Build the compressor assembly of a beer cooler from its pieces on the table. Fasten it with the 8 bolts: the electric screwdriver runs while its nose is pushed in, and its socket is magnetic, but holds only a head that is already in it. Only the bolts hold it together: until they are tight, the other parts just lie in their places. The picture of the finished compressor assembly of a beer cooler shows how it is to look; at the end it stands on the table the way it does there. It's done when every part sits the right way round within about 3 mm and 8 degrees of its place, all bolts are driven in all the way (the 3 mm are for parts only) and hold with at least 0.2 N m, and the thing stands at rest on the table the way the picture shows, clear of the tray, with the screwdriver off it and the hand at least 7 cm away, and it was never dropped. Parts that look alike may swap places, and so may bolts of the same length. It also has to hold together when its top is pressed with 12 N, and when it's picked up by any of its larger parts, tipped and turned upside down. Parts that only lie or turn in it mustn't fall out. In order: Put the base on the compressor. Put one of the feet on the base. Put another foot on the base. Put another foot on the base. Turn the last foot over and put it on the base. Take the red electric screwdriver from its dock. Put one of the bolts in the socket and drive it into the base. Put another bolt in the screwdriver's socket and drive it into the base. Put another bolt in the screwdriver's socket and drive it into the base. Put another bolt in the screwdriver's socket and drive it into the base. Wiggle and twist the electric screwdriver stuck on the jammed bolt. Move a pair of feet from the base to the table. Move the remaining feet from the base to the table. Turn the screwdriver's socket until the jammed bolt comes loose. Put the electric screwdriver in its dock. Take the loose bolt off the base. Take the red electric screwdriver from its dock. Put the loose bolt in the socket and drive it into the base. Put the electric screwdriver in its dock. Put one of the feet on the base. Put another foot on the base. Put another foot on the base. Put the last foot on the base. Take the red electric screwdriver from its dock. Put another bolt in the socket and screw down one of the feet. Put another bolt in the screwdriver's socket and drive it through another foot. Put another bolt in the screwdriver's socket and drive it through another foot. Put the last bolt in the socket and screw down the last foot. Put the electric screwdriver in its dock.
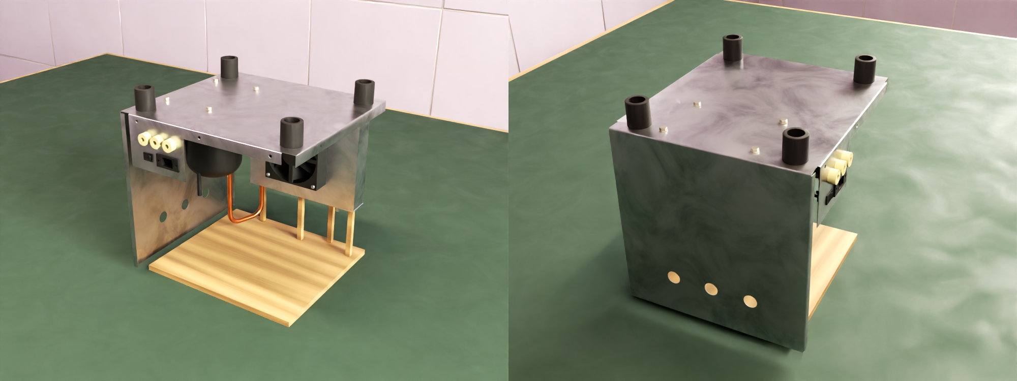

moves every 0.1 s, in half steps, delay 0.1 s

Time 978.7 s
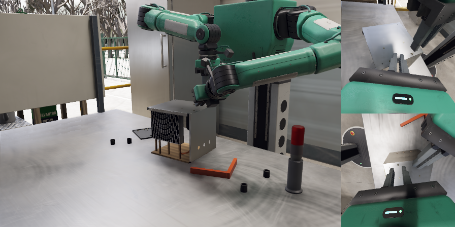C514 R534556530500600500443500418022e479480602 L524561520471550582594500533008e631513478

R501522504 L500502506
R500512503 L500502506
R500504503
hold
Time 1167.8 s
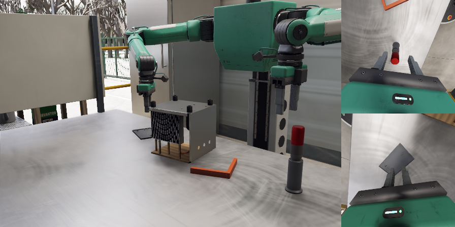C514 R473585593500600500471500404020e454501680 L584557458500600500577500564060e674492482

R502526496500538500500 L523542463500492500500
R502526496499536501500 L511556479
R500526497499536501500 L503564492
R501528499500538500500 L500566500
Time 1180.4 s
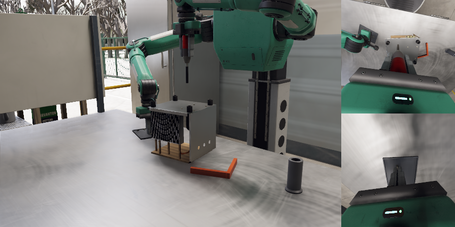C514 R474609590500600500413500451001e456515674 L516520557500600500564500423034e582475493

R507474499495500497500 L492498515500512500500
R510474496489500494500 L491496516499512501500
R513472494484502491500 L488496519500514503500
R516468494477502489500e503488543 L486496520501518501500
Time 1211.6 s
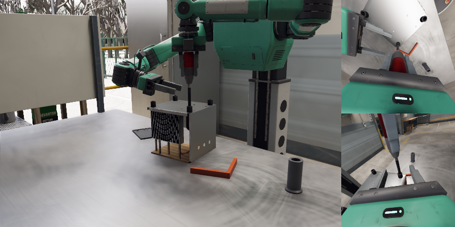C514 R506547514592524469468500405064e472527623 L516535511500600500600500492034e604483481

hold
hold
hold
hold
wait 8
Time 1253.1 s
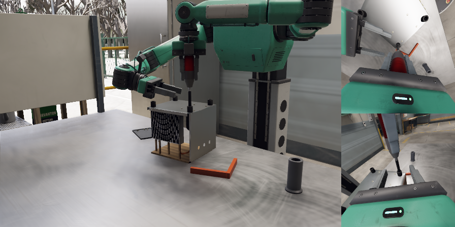C514 R506549514592524469468500405064e472529623 L516538511500600500600500492034e604485481

hold
hold
hold
hold
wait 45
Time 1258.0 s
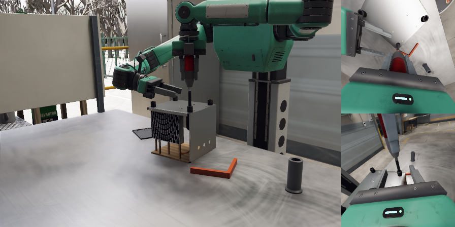C514 R506549514592524469468500405064e472529623 L516538511500600500600500492034e604485481

hold
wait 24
L503494503
R501496504
hold
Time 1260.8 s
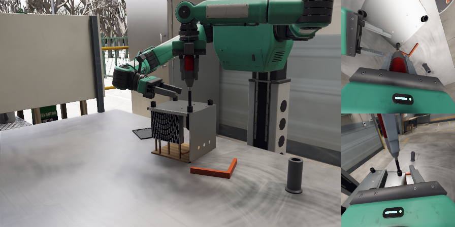C514 R506549514592524469468500405064e472529623 L516538511500600500600500492034e604485481

hold
hold
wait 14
R501496501 L501494501
hold
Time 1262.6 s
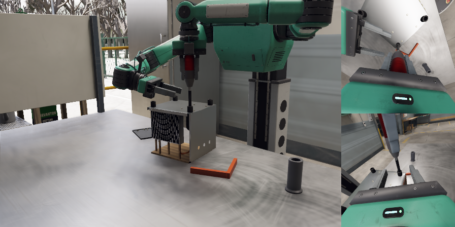C514 R506549514592524469468500405064e472529623 L516537511500600500600500492034e604485481

R503496503 L500494503
hold
hold
hold
hold
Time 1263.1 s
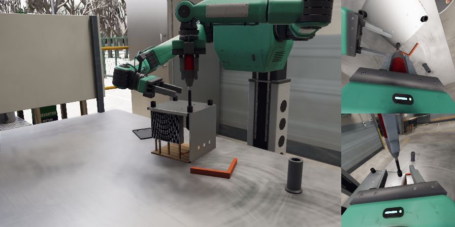C514 R507549514592524469468500405064e472529623 L516537512500600500600500492034e604485481

hold
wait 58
R501490501e505488493 L501488501
R501476501e505474493 L501474501e497478500
R501464504e505464493 L503464503e497468500
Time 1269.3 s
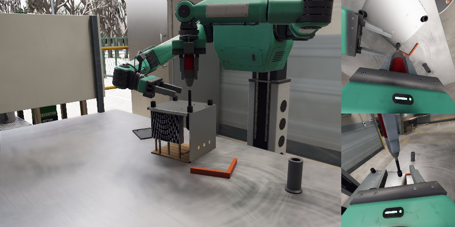C514 R506547514592524469468500405064e472526623 L516535511500600500600500492034e604482481

R501466504 L504466504
R501476504e505480493 L501476504e496480501
R501492501
hold
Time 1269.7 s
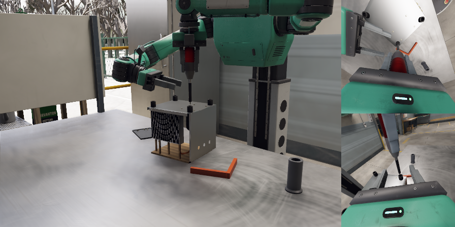C514 R506542514592524469468500405064e472522623 L516530512500600500600500492034e604477481

hold
L501494501
hold
hold
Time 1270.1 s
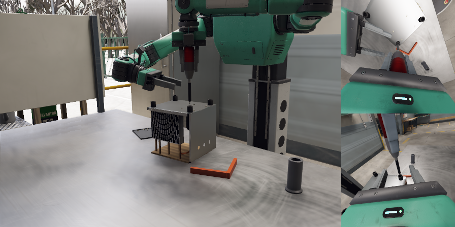C514 R506542514592524469468500405064e472522623 L516530511500600500600500492034e604478481

hold
hold
hold
hold
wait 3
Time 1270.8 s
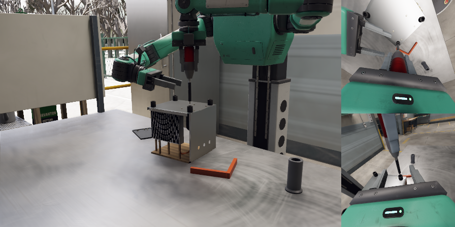C514 R506542514592524469468500405064e472522623 L516530511500600500600500492034e604478481

hold
hold
hold
hold
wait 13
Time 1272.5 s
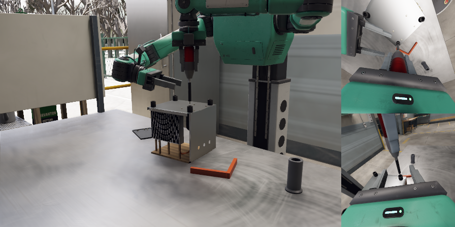C514 R506542514592524469468500405064e472522623 L516530511500600500600500492034e604478481

hold
hold
hold
hold
hold
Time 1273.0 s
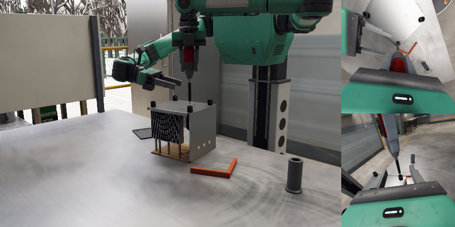C514 R506542514592524469468500405064e472522623 L516530511500600500600500492034e604478481

hold
hold
hold
hold
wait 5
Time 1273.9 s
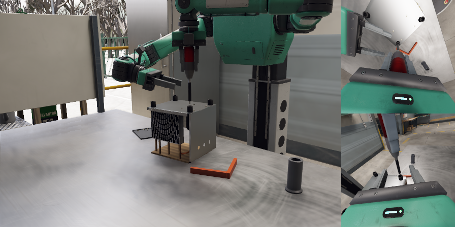C514 R506542514592524469468500405064e472522623 L516530511500600500600500492034e604478481

hold
hold
hold
hold
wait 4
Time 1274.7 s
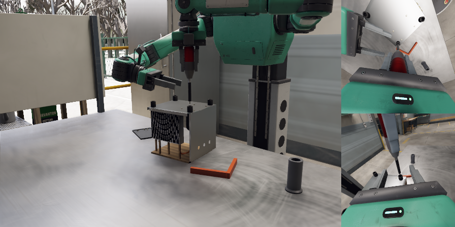C514 R506542514592524469468500405064e472522623 L516530511500600500600500492034e604478481

hold
hold
hold
hold
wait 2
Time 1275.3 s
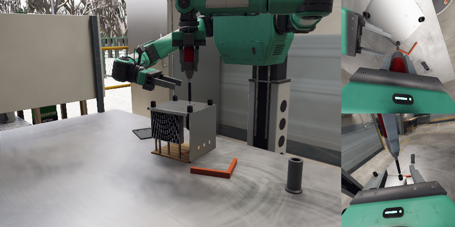C514 R506542514592524469468500405064e472522623 L516530511500600500600500492034e604478481

hold
hold
hold
hold
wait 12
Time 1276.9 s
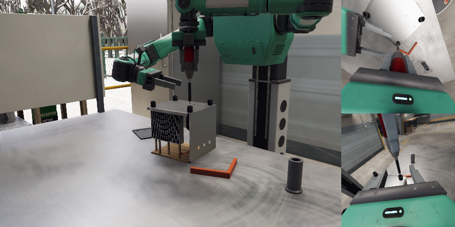C514 R506542514592524469468500405064e472522623 L516530511500600500600500492034e604478481

hold
hold
hold
hold
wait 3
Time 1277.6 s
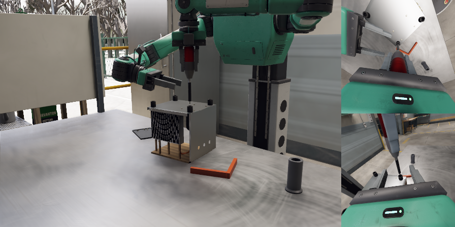C514 R506542514592524469468500405064e472522623 L516530511500600500600500492034e604478481

hold
hold
hold
hold
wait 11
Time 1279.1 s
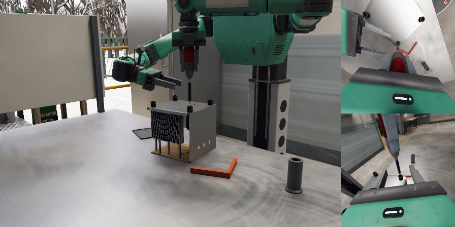C514 R506542514592524469468500405064e472522623 L516530511500600500600500492034e604478481

hold
hold
hold
hold
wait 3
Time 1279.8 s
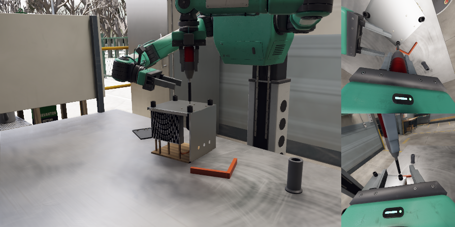C514 R506542514592524469468500405064e472522623 L516530511500600500600500492034e604478481

hold
hold
hold
hold
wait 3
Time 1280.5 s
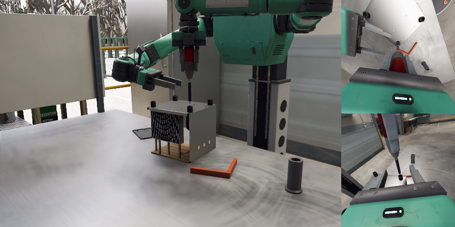C514 R506542514592524469468500405064e472522623 L516530511500600500600500492034e604478481

hold
hold
hold
hold
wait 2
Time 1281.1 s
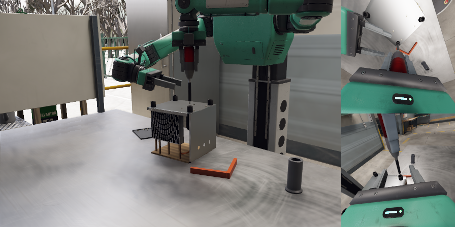C514 R506542514592524469468500405064e472522623 L516530511500600500600500492034e604478481

hold
hold
hold
hold
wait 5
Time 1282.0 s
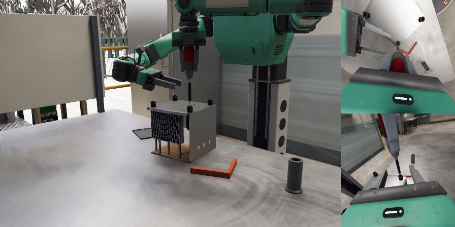C514 R506542514592524469468500405064e472522623 L516530511500600500600500492034e604478481

hold
hold
hold
hold
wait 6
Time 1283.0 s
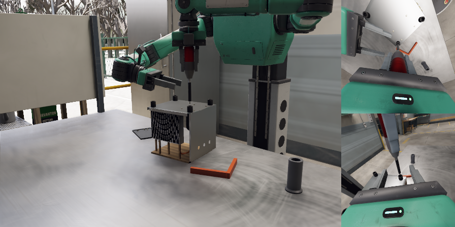C514 R506542514592524469468500405064e472522623 L516530511500600500600500492034e604478481

hold
hold
hold
hold
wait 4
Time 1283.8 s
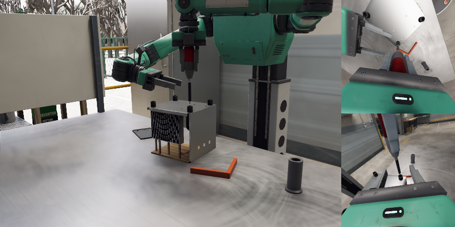C514 R506542514592524469468500405064e472522623 L516530511500600500600500492034e604478481

hold
hold
hold
hold
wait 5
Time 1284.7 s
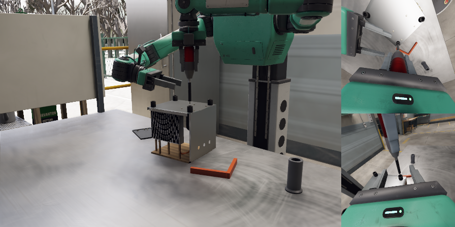C514 R506542514592524469468500405064e472522623 L516530511500600500600500492034e604478481

hold
hold
hold
hold
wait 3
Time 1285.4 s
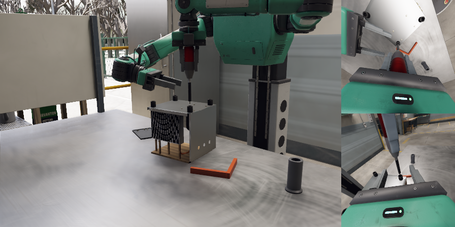C514 R506542514592524469468500405064e472522623 L516530511500600500600500492034e604478481

hold
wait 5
R500496503
R494494505 L503490503
R488492508 L503484503
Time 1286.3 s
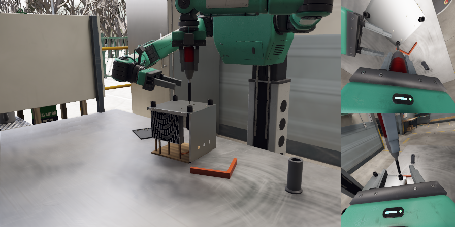C514 R506542514592524469468500405064e472522623 L516530511500600500600500492034e604477481

R478490512 L501478501
R469488514 L500474503
R465490518 L498474507500502500500
R465492524 L497478511500506500500
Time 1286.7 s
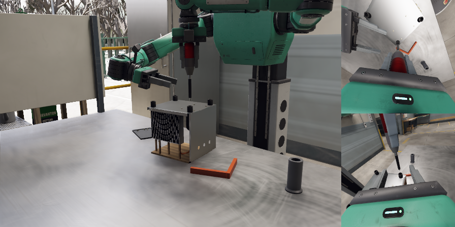C514 R500540517592524469468500405064e471520625 L516526512500600500600500492034e604475481

R467492535501502501500 L493486519500512500500
R469494549500504503500 L487494528500520500500
R468498566501504504500 L481500539500526500500
R466500576503504503500 L478500547500532500500
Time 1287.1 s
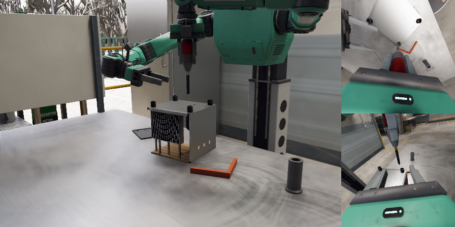C514 R493540524591525467466500406064e466520635 L514524516500600500598500481034e599475483

R464506583503506503500 L476502551499534501500
R464514586501506504500e477500585 L476504551499536501500
R463524584501506504500 L477504553500536500500
R463536579503506503466 L476504551501536501500
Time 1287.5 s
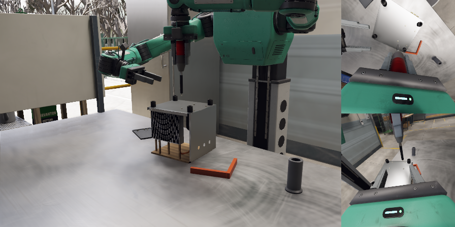C514 R485542542589529464462500407064e461520654 L508526526500600500590500456034e591476487

R468548575503506503500 L475504550501538501500
R471556572503506506500 L473504548500538500500
R471562572503506506500 L475502550500536500500
R468564569503506506500 L477502550500536500500
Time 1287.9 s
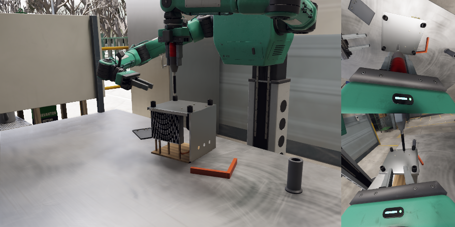C514 R477553558586532460457500410030e461523670 L502527537500600500574500433034e582477492

R466566570501506504500e506508546 L479504548500536500500
R466564570503506506500 L479504548501536501500
R468562572504506504500 L479506548501536501500
R469560571504506504500 L479506548499536501500
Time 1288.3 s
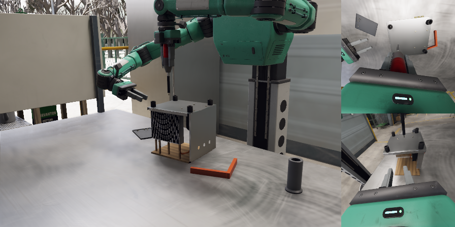C514 R470568573582536456453500412030e462525681 L496529548500600500553500415034e574478498

R468562572503506506500 L476504548499536501500
R469562573503508506500 L477502550501536501500
R472562571501508504500 L477500550501536501500
R478558560501506504500 L476500548500536500500
